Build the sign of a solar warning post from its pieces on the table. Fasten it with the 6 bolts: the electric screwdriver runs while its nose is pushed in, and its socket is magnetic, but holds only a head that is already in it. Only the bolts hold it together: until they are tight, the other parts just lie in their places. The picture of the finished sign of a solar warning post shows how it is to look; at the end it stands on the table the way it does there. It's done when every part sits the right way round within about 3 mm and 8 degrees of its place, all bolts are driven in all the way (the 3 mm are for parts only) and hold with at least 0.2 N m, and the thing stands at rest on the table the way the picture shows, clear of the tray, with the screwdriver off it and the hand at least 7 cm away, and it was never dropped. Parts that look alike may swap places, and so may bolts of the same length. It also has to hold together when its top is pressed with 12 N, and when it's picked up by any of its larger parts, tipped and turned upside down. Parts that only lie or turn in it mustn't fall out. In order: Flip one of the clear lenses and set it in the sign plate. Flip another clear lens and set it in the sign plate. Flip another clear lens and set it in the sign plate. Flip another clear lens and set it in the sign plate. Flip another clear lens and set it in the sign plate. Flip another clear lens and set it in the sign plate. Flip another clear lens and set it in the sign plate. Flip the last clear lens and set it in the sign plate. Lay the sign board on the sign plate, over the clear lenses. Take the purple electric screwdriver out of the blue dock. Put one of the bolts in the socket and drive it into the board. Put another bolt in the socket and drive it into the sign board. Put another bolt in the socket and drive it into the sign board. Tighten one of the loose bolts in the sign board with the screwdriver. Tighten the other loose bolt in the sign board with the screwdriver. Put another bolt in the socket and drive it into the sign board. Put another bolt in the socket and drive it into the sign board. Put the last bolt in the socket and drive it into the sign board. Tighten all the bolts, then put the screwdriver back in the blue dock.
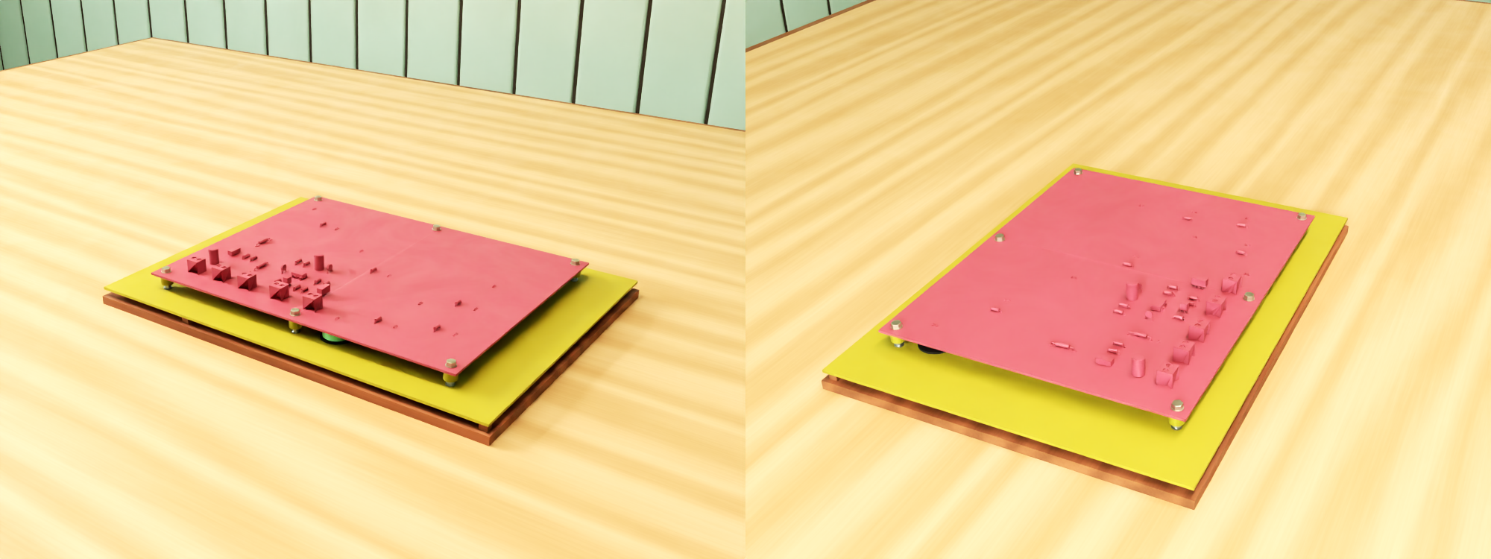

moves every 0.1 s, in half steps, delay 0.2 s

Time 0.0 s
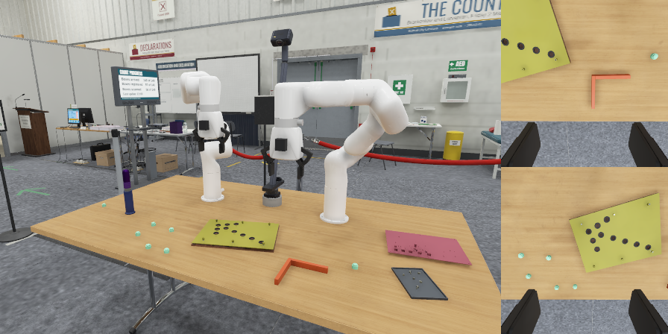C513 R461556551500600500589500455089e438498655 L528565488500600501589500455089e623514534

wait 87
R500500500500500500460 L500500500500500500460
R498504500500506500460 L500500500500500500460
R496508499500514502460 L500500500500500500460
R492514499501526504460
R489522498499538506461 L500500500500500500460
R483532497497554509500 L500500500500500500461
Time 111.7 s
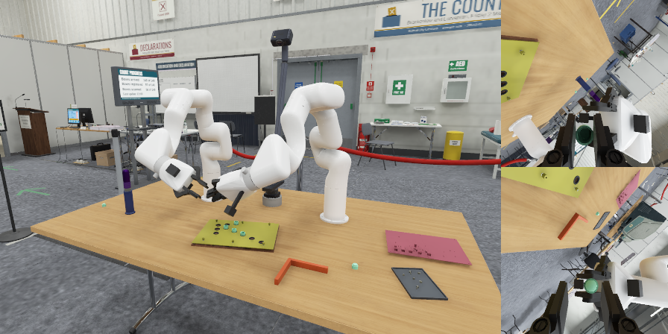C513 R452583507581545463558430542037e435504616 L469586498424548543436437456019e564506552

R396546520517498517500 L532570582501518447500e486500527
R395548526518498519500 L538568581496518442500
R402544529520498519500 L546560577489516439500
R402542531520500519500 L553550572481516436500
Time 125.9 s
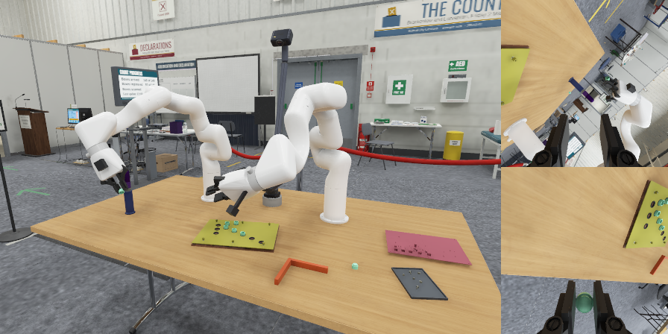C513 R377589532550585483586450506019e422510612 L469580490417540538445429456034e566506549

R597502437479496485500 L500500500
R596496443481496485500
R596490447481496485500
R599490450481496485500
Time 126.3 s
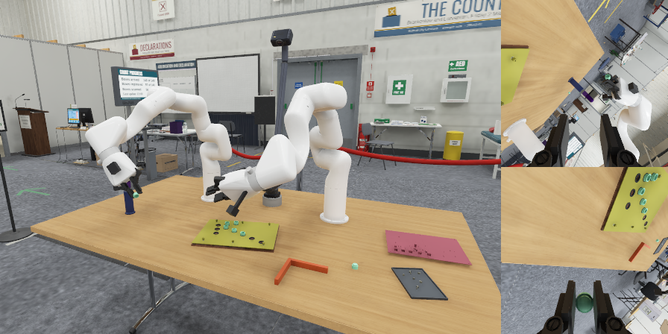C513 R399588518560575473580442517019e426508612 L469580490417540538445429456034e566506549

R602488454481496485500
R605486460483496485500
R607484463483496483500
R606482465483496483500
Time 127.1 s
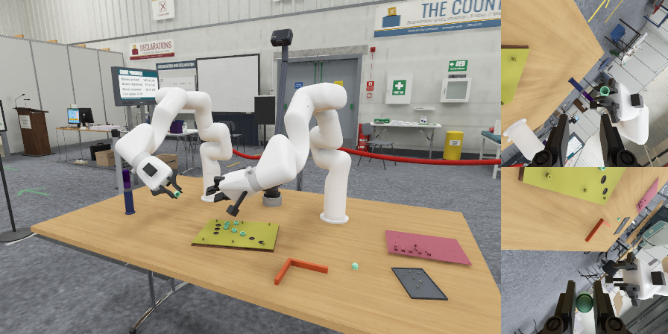C513 R440582504576553463564432535019e434505614 L469580490417540538445429456034e566506549

R586492491489496486500
R568492494492496489500
R546496496495498493500
R526496498495500495500
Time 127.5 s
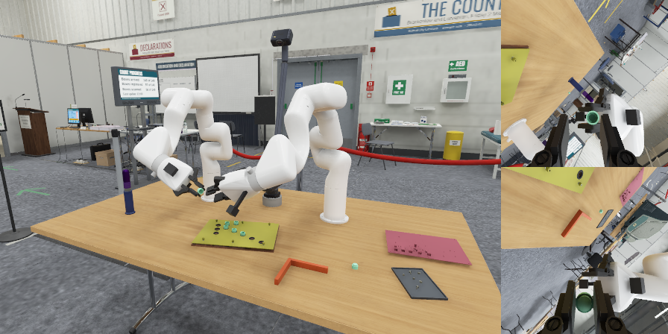C513 R458581502582542462557429542019e437504615 L469580490417540538445429456034e566506549

R512498500
hold
hold
hold
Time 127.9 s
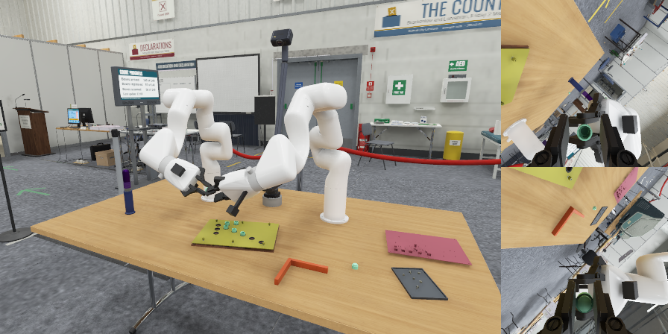C513 R462580502583540461555429544019e438504615 L469580490417540538445429456034e566506549

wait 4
L498500502
L495498505
L490498512
L487498518
L486498523
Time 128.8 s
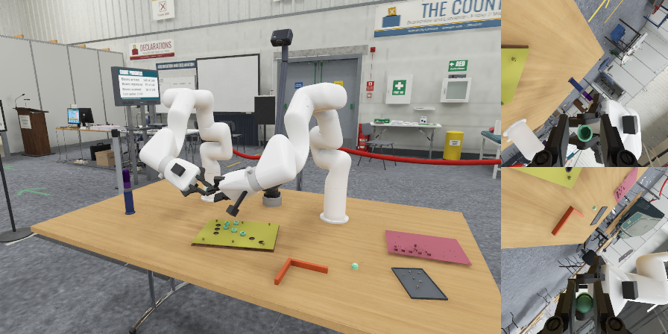C513 R462580502583540461555429544019e438504615 L468580491417540538445429456034e566506550

L489498518
L492500514
hold
L498498502
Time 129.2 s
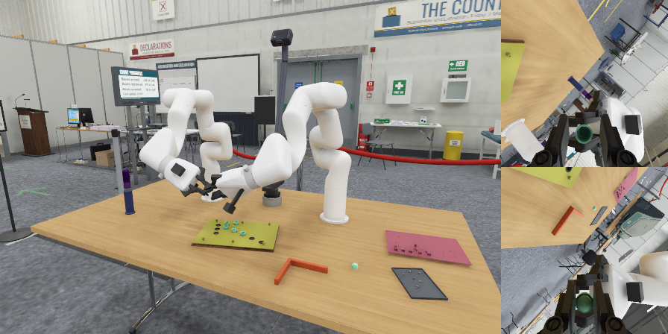C513 R462580502583540461555429544019e438504615 L466580494417540538445429456034e566506551

hold
L500498498500502500476
hold
hold
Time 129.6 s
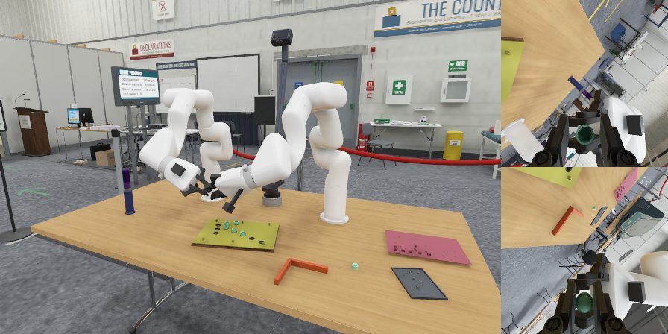C513 R462580502583540461555429544019e438504615 L466580495417540538445429456034e566506551

L500502500
hold
hold
hold
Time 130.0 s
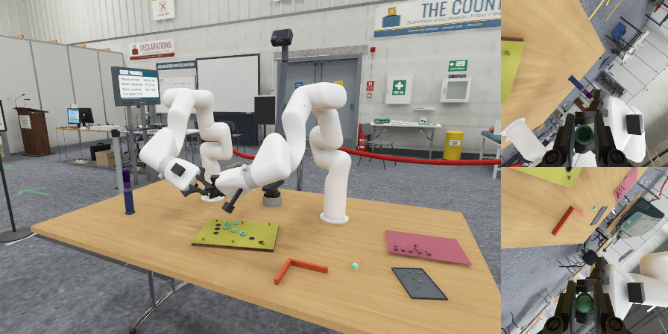C513 R462580502583540461555429544019e438504615 L466580495417540539445429456019e566506551

hold
hold
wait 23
R500500500500498500515
R500500500500498500514
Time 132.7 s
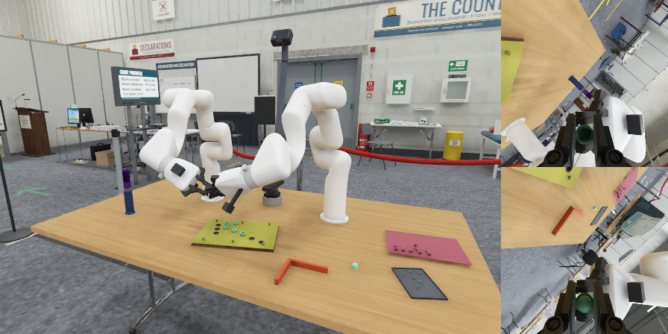C513 R462580502583540461555429544019e438504615 L466580495417540539445429456019e566506551

hold
hold
hold
hold
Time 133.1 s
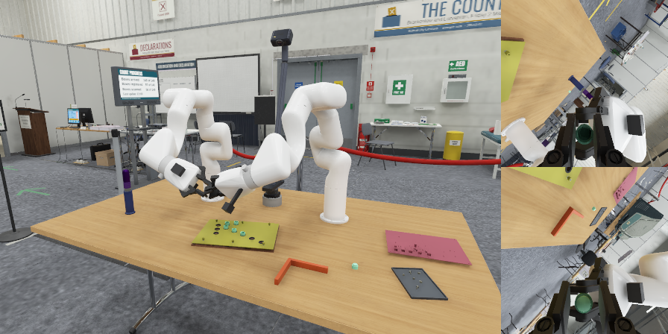C513 R462580502583540461555429544033e438504615 L465580495417540539445429456019e566506551

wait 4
R498500502
R493500509 L504502499502500498500
R487500517502500502504 L508506499501500496500
R473496529505500503500 L511518506502504489500
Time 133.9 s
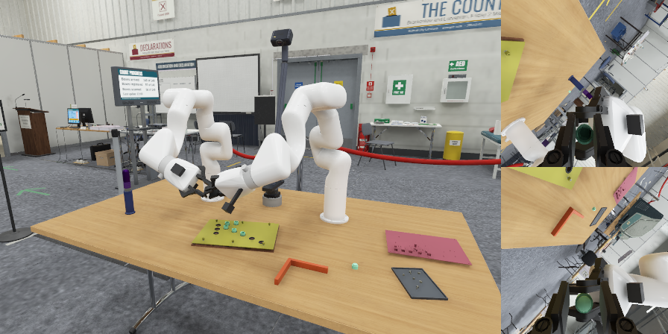C513 R461580503583540461555429544033e438504615 L466580495418541539444430456019e566506551

R462490541505498505500 L514530520503508481500
R448484554507498507500 L515544538503512471500
R442480565512496508497 L517552552504514463500
R435474572516494509500 L520564568504516455500
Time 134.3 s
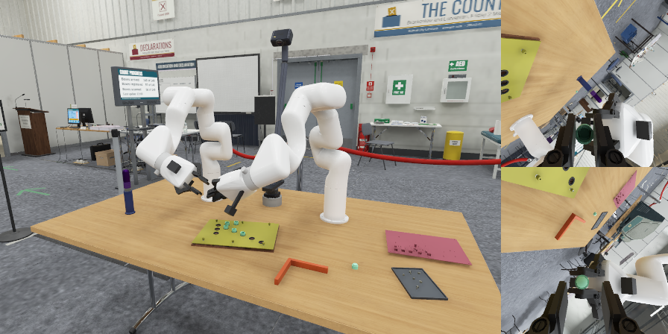C513 R454578510582544463557429542037e438502621 L468586498425549544434438457019e565506551

R432472575516492511500 L524570577501518449500e480504524
R432470577518492513500 L530572580494518442500
R429470579518494513500 L538566577487518439500
R429468579519492515500 L543556572479518437500
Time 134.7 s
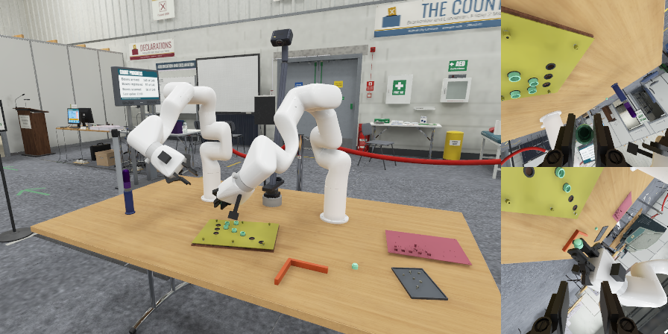C513 R441573525579554471561429537034e438499630 L473600513451570552413465466019e562506556

R427470582519492515500 L544544565468518434500
R427472580519492515500 L537528552457518438500
R423476584518494513500 L532516543447520442500
R427480580517494513500 L518508531440520456500
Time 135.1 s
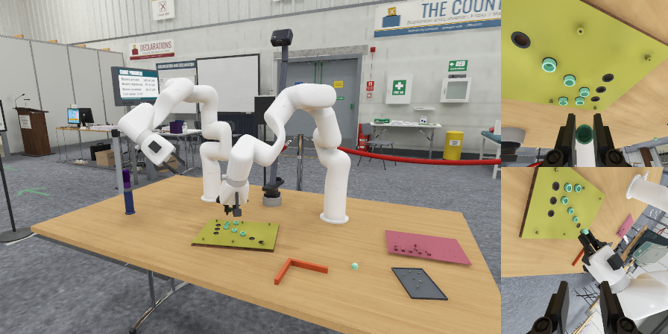C513 R426567542574564482567432530034e439498636 L482609527493592539402501480019e561505563

R425486584519494515500 L499504531431522467500
R423490584519494515500 L479512532428522482500
R420498587519494515500 L462520537430524494500e486508561
R421500585517494515500 L447528544436526507500
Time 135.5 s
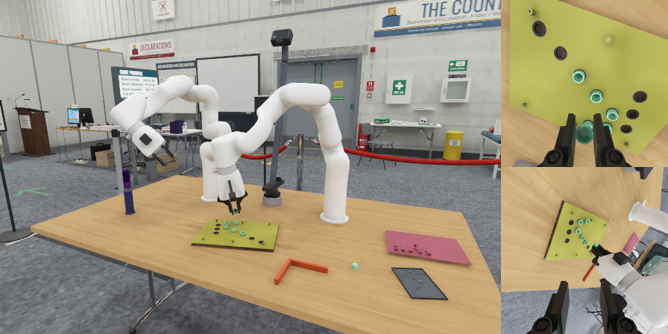C513 R411564559568573492572435525034e439498639 L483611533519598494402518489019e560505573

R423500584517494515500 L436532554444530516500
R427500582517494517500 L441538555454528518500
R423500582519494517500 L446542552465524520500
R423498584517494517500 L457538542477518518500
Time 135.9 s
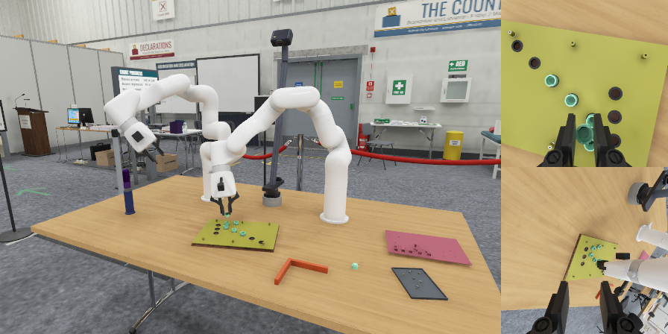C513 R394564578559581504579442520034e438498640 L470619544505587452400508503019e556508585

R424500586517496517500 L469530530484514513500
R422500589517496517500 L480522516491508508500
R421504585517494517500 L491520508
R425510580517494517500
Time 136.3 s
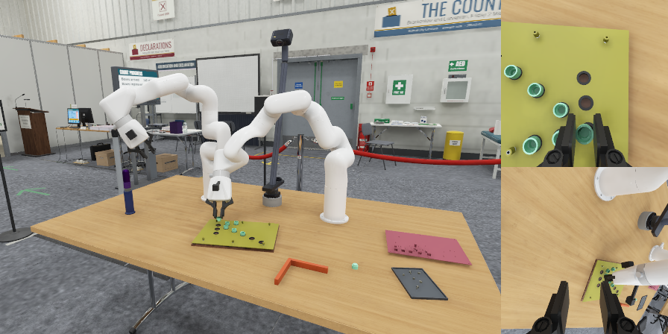C513 R378564596549586515585449516034e436498640 L465625549495582443401501510019e553513592

R428518577517496517500
R432532575515496518500
R435546570515496518500
R442562561515496518500
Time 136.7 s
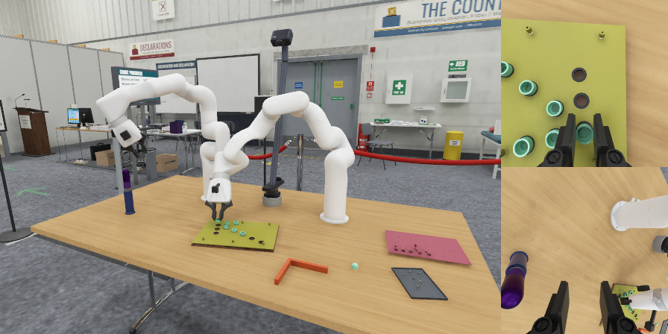C513 R364569611538589525590458513034e434498640 L464625549494582443401500511019e552513593

R443572559516496520500
R445578558516494520500
R445580558514494520500
R445582560514496520500
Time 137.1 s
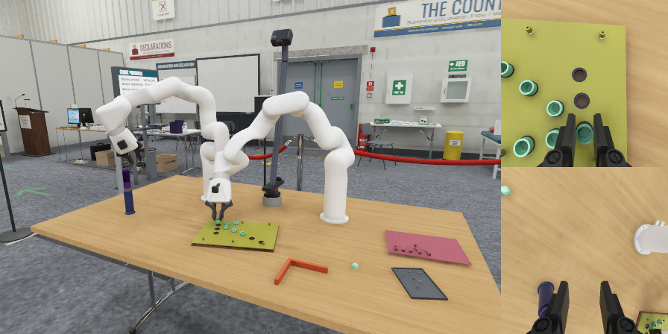C513 R354581622528590534593466512034e432499638 L464625549494582443401500511019e552513593

R445582558514496520500
R448582554514494520500
R449584558514496522500
R449584558512496522500
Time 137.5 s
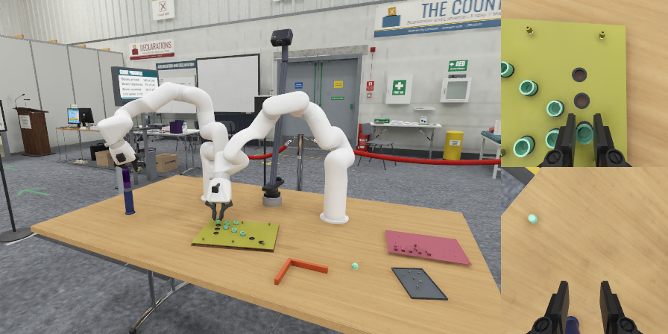C513 R342599635515588545597478511034e427500635 L464625549494582443401500511019e552513593

R448580554512494520500
R449578556512494520500
R450576553512496520500
R457564544509496519500
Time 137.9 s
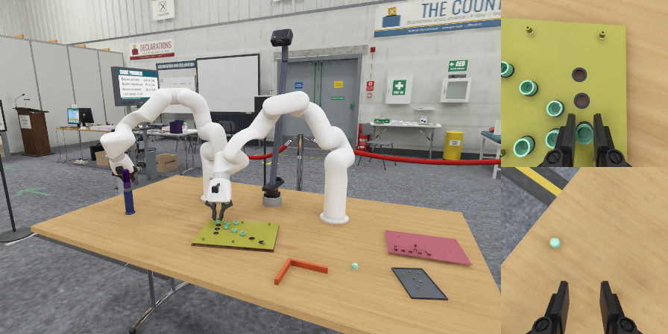C513 R333613645504586552599489512034e419504631 L464625549494582443401500511019e552513593

R463556535507496515500
R474538525504496511500
R482524515503498508500
R491512506
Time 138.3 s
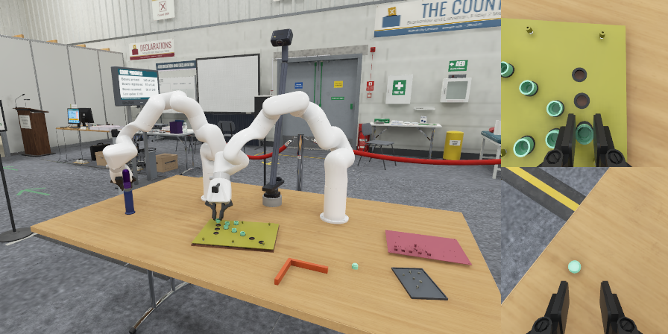C513 R325624653495583556599497513034e412509626 L464625549494582443401500511019e552513593

hold
hold
hold
hold
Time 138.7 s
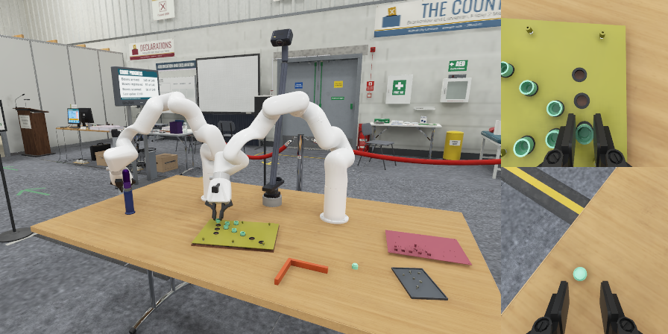C513 R324626654493582557599499514034e410510625 L464625549494582443401500511019e552513593

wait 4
L500502500
L500508500
L500512500
L500512500
L500508500
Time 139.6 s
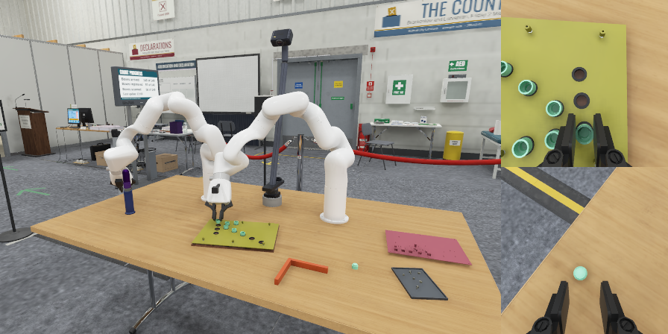C513 R324626654493582557599499514034e411510625 L464627549494582443401501510019e551514593

L500508500
L500506500
L500506500
L500504500
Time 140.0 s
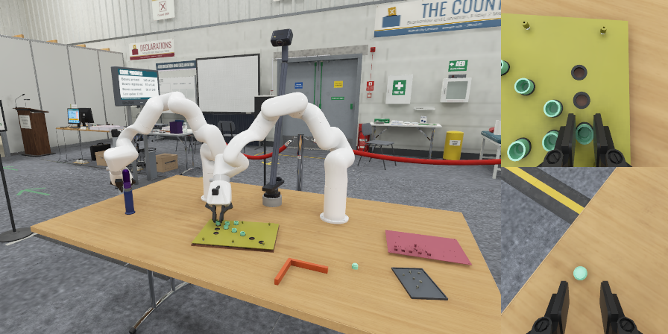C513 R324626654493582557599499514034e411510625 L464628549494582443401500511019e551515594

L500506500
L498506500
L498506500
L500500500
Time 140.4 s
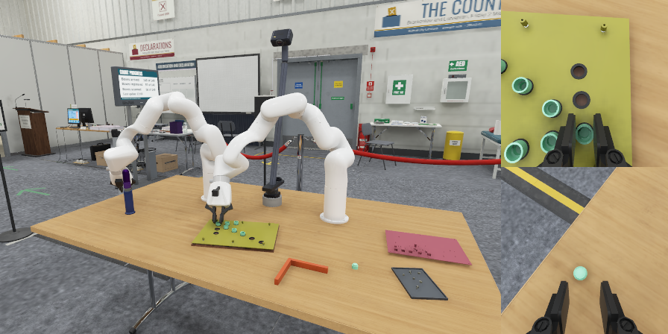C513 R324626654493582557599499514034e411510625 L464629549494582443401501510019e550515594

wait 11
R498500502 L498500500500500500515
R495502509 L498500500500500500505
R493506517
R492510524
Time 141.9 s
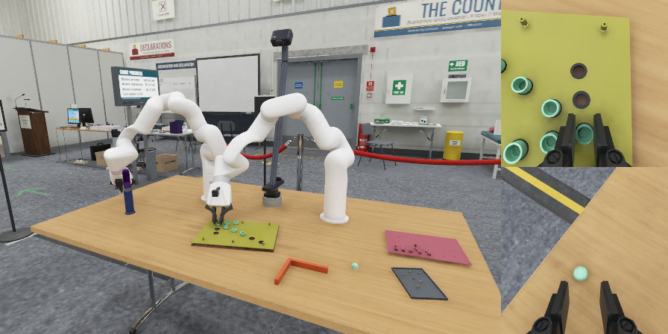C513 R324626655493582557599499514034e410510625 L464629549494582443401501510022e550515594

R492516526 L500494500
R492522526 L502484500
R494524521 L500474500
R494522513 L500474500
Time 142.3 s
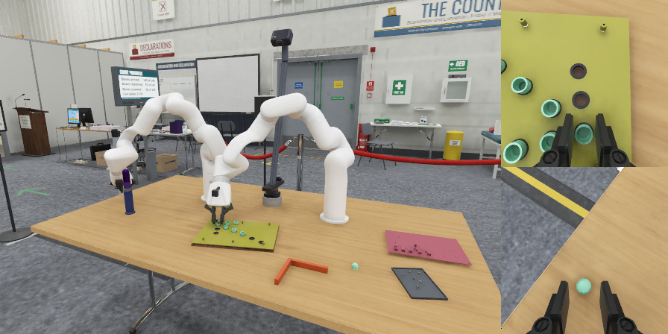C513 R322629660493582557599499514034e407512625 L464628549494582443401500511024e551515593

R497518507 L500480500
R499514504
hold
R500502502
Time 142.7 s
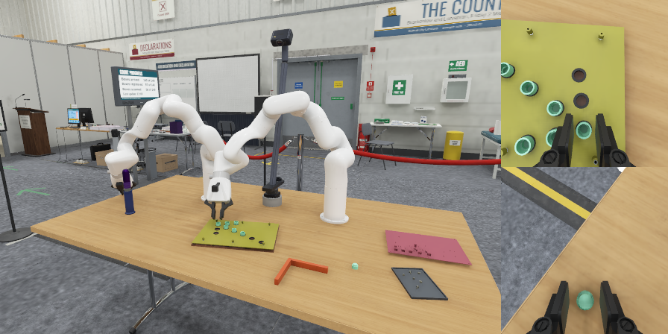C513 R322633661493582557599499514034e404514624 L464624549494582443401500511024e553513592

hold
R500500500500500500476
R500500500
hold
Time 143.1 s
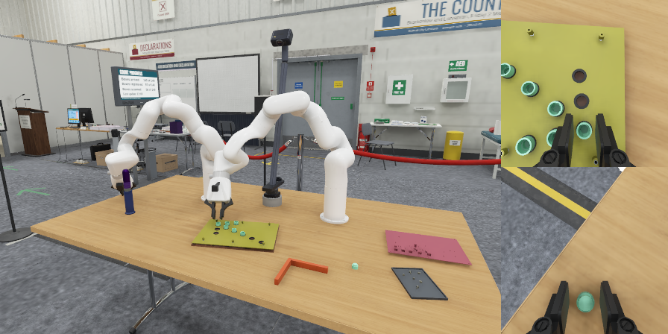C513 R322633662493582557599499514033e404514624 L464624549494582443401500511024e553513592

hold
hold
hold
hold
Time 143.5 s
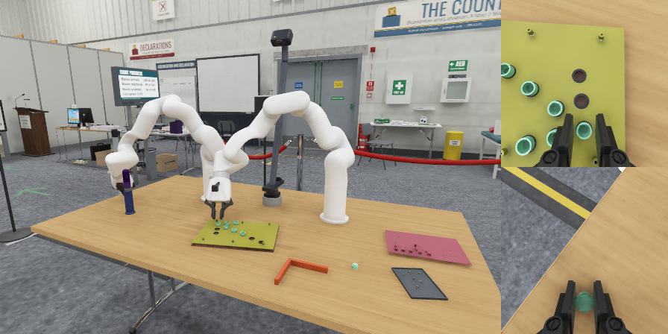C513 R322633662493582557599499514019e404514624 L464624549494582443401500511024e553513592

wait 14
R500496500 L502496500
R500490500 L503492495502500500510
R499478496 L510484486508496497500
R501468492 L520478474515490493500
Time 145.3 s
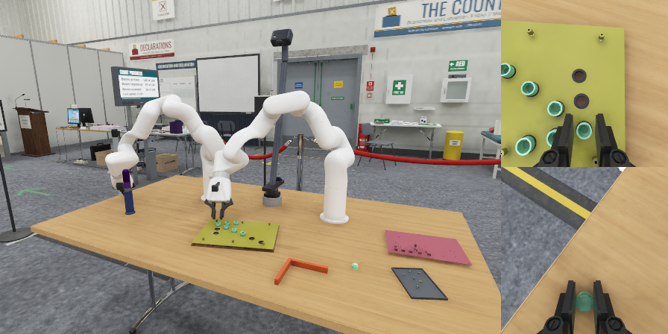C513 R322633662493582557599499514019e405514625 L465624549494582443401501511024e553512592

R503454483496500499500 L530466462527484489500
R508442474494502499500 L537458455536480488500
R509432458492504499500 L539456446547476488500
R512428441489504498500 L543462444557476492500
